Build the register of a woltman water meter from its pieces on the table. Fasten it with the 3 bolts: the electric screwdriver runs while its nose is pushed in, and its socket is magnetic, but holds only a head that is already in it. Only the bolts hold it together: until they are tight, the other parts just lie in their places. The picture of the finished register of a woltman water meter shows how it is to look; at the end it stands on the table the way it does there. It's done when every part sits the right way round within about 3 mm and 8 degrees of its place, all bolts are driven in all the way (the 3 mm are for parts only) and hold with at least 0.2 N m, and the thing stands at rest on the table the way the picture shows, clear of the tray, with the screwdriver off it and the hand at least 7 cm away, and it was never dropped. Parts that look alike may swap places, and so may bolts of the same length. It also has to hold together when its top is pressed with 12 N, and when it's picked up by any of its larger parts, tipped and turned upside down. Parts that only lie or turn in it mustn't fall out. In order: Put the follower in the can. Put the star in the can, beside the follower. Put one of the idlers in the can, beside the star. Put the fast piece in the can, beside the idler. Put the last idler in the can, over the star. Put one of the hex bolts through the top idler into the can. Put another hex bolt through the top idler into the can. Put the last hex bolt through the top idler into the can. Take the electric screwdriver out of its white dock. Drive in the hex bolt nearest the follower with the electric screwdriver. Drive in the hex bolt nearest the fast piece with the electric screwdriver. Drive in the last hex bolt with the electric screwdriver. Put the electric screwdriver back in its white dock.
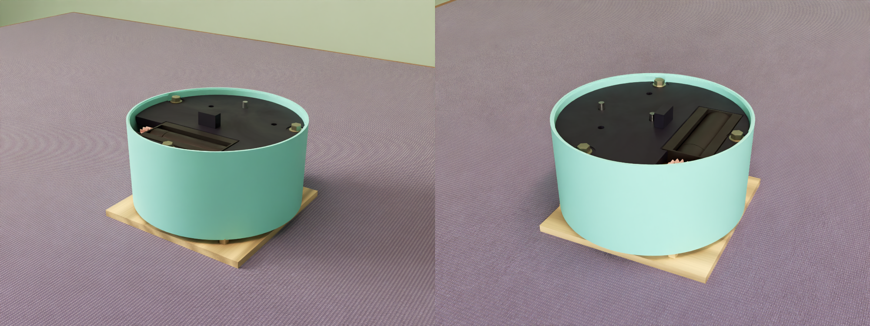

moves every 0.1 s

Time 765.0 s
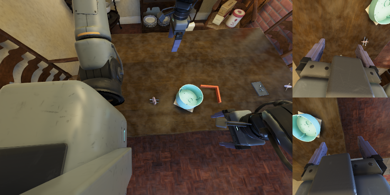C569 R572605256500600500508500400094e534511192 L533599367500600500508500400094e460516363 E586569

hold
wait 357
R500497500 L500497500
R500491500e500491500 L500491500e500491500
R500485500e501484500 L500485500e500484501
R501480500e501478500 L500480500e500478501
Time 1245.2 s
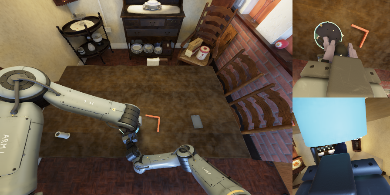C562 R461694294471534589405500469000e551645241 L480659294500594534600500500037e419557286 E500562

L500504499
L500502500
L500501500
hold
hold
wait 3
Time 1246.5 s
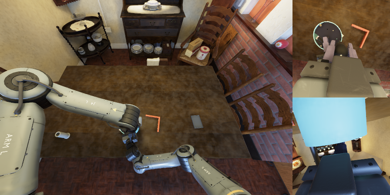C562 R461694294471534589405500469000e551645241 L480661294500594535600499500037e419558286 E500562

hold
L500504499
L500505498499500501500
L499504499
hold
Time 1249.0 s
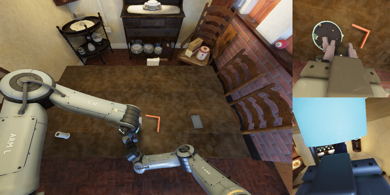C562 R461694294471535589405500469000e551645241 L480663294500594534600500500037e419560286 E500562

L500504498
hold
L499504499
hold
hold
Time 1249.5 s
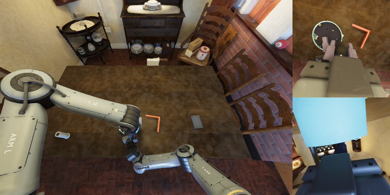C562 R461694294471535589405500469000e551645241 L480664294500594534600500500037e419560286 E500562

hold
hold
L500504499
hold
hold
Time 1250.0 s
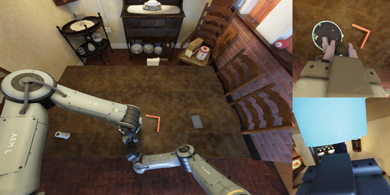C562 R461694294471535589405500469000e551645241 L480664294500594534600500500037e420560287 E500562

hold
hold
hold
hold
hold
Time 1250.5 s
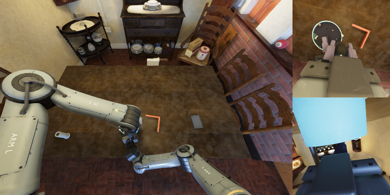C562 R461694294471535589405500469000e551645241 L481664294500594534600500500036e420560287 E500562

hold
Le484537498
hold
L499502498e495509499
Re500499499 L499500499e502492500
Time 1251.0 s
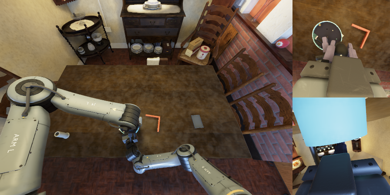C562 R461693294471535589405500469000e551645242 L481662294500594535600500500036e416567286 E500562

R502505499 L500499499e504490500
R502506498e501504500 L499496499e504488500
L499493498e504485500
R501506499 L499489499e504481499
L500486499e505477498
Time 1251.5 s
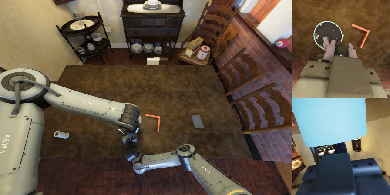C562 R461691294471534589405500469000e552644242 L480657294500594534600500500036e418558286 E500562

L500484499e505474497
L500486499e504477497
R502507499 L500490499e503484497
hold
hold
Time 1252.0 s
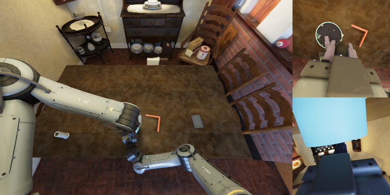C562 R461692294471534589405500469000e551644242 L480652294500594534600500500036e419549285 E500562

hold
L500499500
R502506498
hold
hold
R502507499
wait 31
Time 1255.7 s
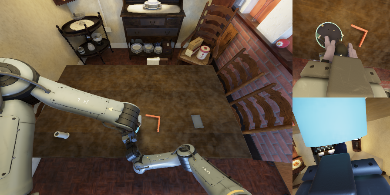C562 R461692294471534589405500469000e551644242 L480652294500594534600500500036e419549285 E500562

hold
hold
hold
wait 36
L500499499
L498495501
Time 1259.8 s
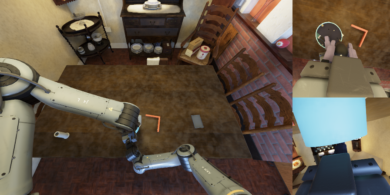C562 R461692294471534589405500469000e551644242 L480652294500594534600500500036e419549285 E500562

L494489504500499500500
R502506499 L488482507500497500500
L483478510499496500500
L478479513499494500500
L474483515500490500500
